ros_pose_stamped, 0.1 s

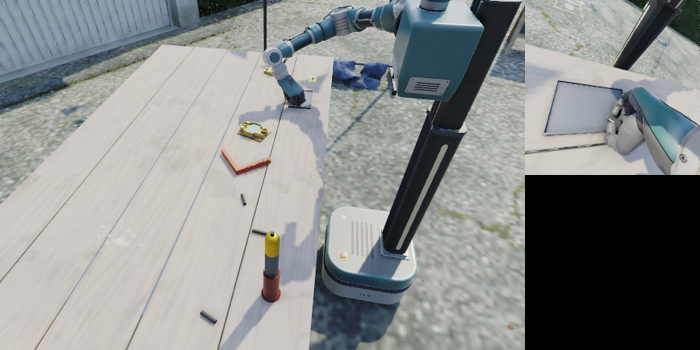R 428 -270 761, 2 -17 -99, -90 43 -9, 5, tips 17 33 106, 18 62 108, 6 44 74, -9 40 66, -22 39 59. Base. Camera 310 1013 1538, 14 -71 -69, -98 -19 -1
pose: {position: {x: 0.4280, y: -0.2702, z: 0.7608}, orientation: {x: 0.526, y: -0.846, z: 0.078, w: 0.036}}
gripper: {position: 0.0053}
thumb: {thumb_x: 0.0175, thumb_y: 0.0325, thumb_z: 0.1062}
index: {index_x: 0.0180, index_y: 0.0619, index_z: 0.1080}
middle: {middle_x: 0.0063, middle_y: 0.0436, middle_z: 0.0740}
ring: {ring_x: -0.0095, ring_y: 0.0403, ring_z: 0.0658}
little: {little_x: -0.0215, little_y: 0.0392, little_z: 0.0595}
base: {forward: 0.0000, left: 0.0000, turn_left: 0.000}

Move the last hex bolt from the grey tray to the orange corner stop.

pose: {position: {x: 0.4282, y: -0.2701, z: 0.7607}, orientation: {x: 0.527, y: -0.846, z: 0.078, w: 0.036}}
gripper: {position: 0.0013}
thumb: {thumb_x: 0.0175, thumb_y: 0.0373, thumb_z: 0.1064}
index: {index_x: 0.0190, index_y: 0.0569, index_z: 0.1081}
middle: {middle_x: 0.0062, middle_y: 0.0437, middle_z: 0.0738}
ring: {ring_x: -0.0095, ring_y: 0.0405, ring_z: 0.0660}
little: {little_x: -0.0214, little_y: 0.0393, little_z: 0.0592}
base: {forward: 0.0000, left: -0.0001, turn_left: 0.000}
